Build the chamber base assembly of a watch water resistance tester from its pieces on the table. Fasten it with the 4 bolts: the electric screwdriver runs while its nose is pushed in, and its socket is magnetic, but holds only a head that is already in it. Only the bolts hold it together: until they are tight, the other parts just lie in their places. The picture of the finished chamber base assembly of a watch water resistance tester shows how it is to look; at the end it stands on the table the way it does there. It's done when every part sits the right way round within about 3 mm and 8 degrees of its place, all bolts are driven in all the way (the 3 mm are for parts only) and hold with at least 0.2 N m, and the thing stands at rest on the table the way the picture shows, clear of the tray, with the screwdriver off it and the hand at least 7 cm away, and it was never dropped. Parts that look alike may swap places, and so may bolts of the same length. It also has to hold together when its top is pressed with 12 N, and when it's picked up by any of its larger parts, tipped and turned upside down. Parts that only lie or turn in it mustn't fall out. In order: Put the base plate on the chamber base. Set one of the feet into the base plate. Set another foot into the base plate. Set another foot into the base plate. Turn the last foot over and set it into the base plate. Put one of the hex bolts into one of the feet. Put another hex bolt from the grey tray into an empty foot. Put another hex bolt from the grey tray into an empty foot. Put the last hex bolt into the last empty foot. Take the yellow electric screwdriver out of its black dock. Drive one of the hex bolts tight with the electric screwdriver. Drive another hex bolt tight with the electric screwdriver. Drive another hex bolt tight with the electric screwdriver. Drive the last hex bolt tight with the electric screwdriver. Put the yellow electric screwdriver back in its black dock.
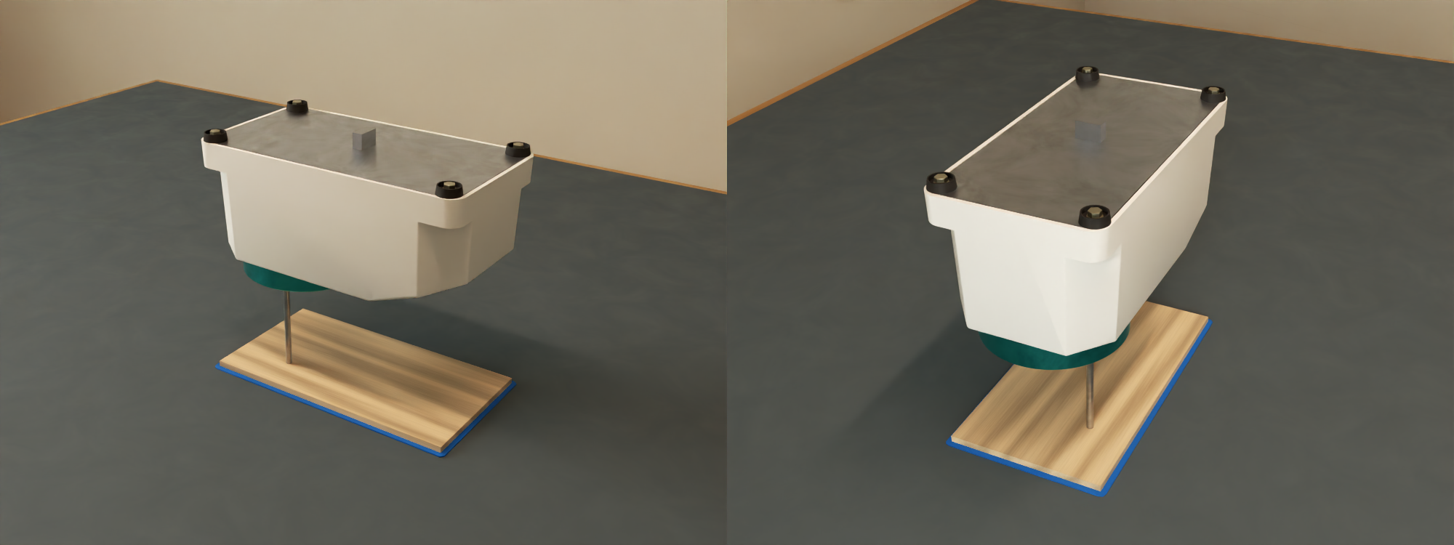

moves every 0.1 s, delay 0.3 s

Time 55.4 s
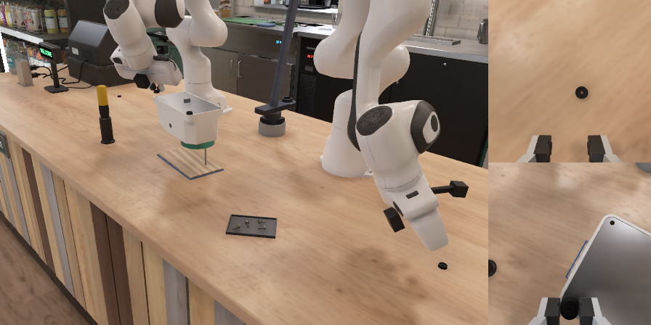C524 R437581562520585549592501461016e446476639 L602621427549587500501500400030e575484496

L503512498
L499506499
L499502500
hold
hold
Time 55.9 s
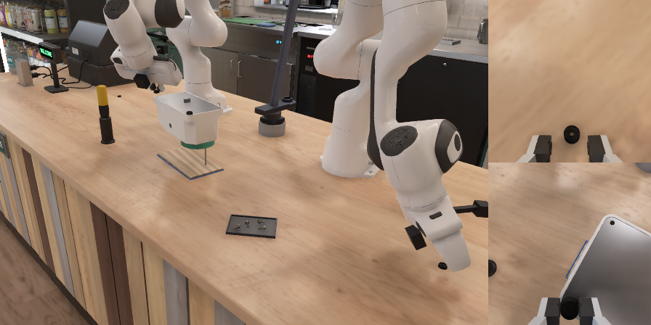C524 R438581562520585549592501461016e446476639 L608628425549587500500500400030e576490489

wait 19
R500502500 L501502499
R500504500 L502503499
R500506500 L502505499
R500506500 L502505498
R500505500 L502506499
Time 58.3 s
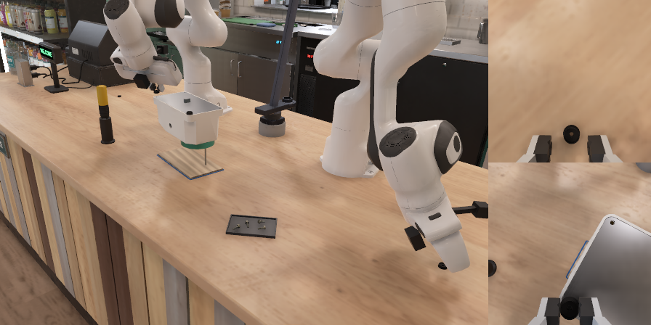C524 R437581562520585549592501461016e446476638 L608628425549587500500500400030e576490489

R500504499 L501505499
R499503499 L500505500
R499502500 L499504500
hold
L500502500
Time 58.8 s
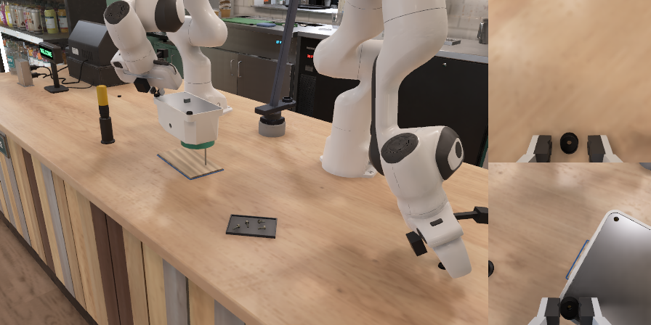C524 R437584561520585549592501461016e445477637 L609631424549587500500500400030e575492487

hold
hold
hold
hold
hold
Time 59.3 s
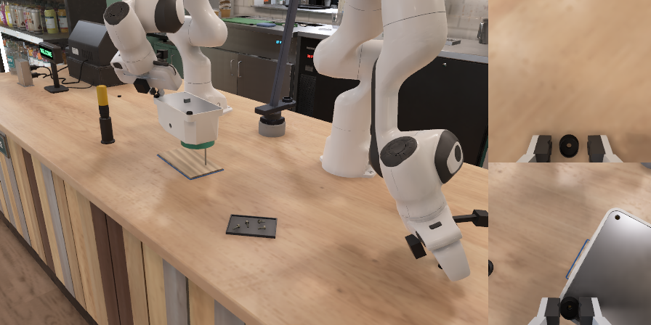C524 R437584561520585549592501461016e445477637 L609632424549587500500500400030e575493486

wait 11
R500501500500500500515 L499500500500500500470
R500501500500500500514
hold
hold
hold
hold
hold
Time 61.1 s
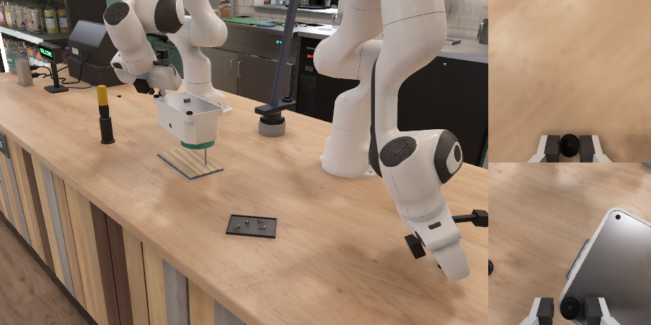C524 R437584561520585549592501461030e445477637 L609632424549587500500500400016e575493486

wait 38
R500498500 L501498500
R500493501 L501493501
R499488503 L498486503
R495484511 L491477508
R490484522 L482471515
R484489534500501500500 L473469524
R480496542 L468471531
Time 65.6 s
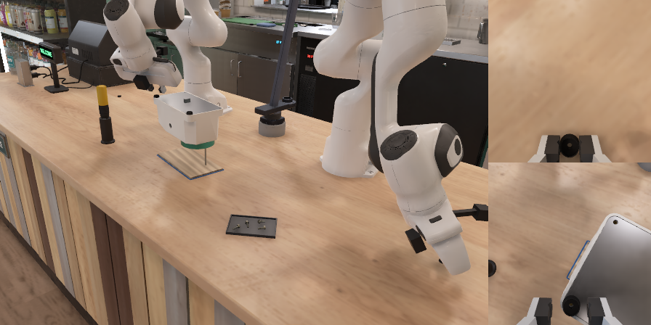C524 R436579565520585549592501461030e446475640 L606625427549587500499500400016e576488491

R477502547500502500500 L465471533
R477505549500502500500 L464472533
R477509549500503501500 L463474533
R477511548 L463475534501500499500
R477513547500502501500 L464476534
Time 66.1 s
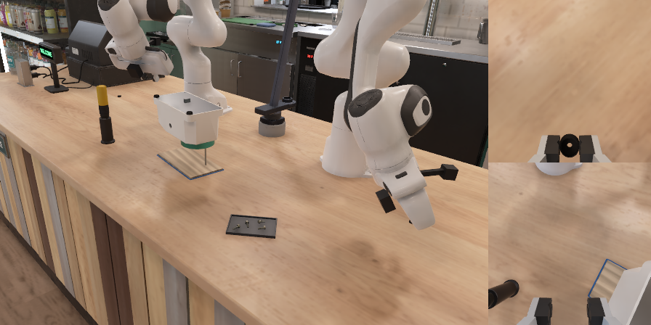C524 R426578586522585548591500458030e451470656 L591611441549587499499499400016e577475512

R477513546500502501500 L464477535
R478513547500502501500 L463478536
R478513548500502501500 L461478536
R477514548500502500500 L461479536
R476514547500502500500 L461480536
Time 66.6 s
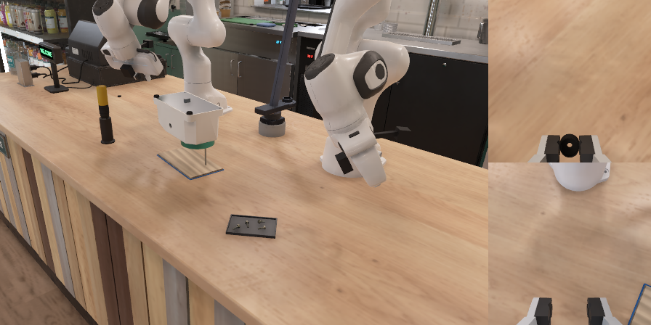C524 R414585611523585546589500454030e455469668 L572599459550587499499499400016e583469534

R476514546500502501500 L461481537
R476514545500502501500 L460482537
R476514546500502501500 L460483538502499499500
R476513547500503501500 L460484538
R477513547 L461484538
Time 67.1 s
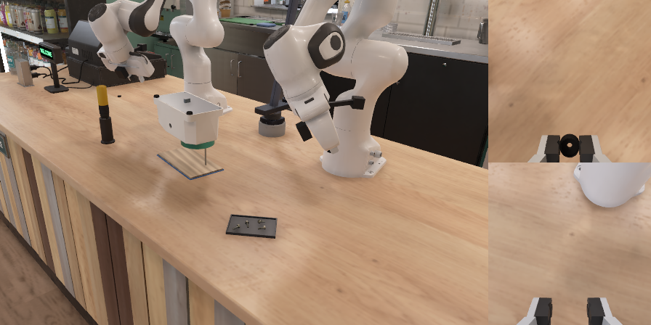C524 R401593638526586545587499450030e456469674 L550588481550587499499499400016e589469549

R476513547500502502500 L461484537
R477513549500502502500 L461485537
R477512550500502501500 L460487538
R477512549500502501500 L460489539
R477513548501502501500 L460491539
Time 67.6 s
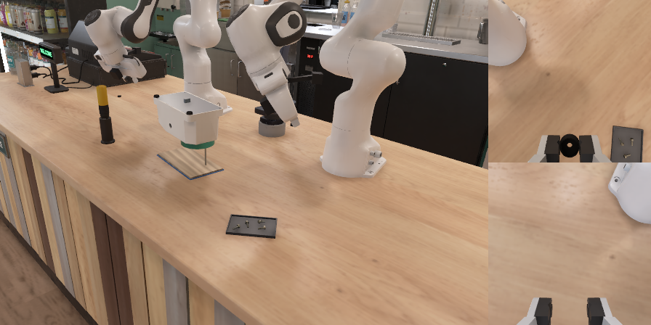C524 R390600663528586542584499446030e452469675 L530579501551586500500500400016e590470552

R476512548501502501500 L460493538
R475511549501502501500 L459496539
R475510550501502501500 L459496540
R476511549500502501500 L458496540
R476512548500502501500 L459496542502500500500
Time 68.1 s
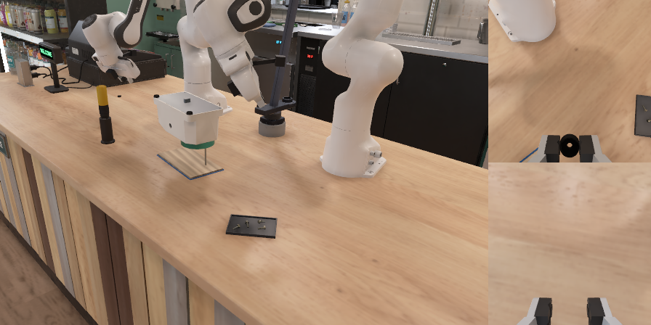C524 R379606686529586541582499443030e441470674 L511576519551586500500500400016e582469549

R476513548501502501500 L460497543
R477514548501502501500 L461498542
R478516547501502501500 L461500542
R479519544501502501500 L460501541
R481520539 L460501541
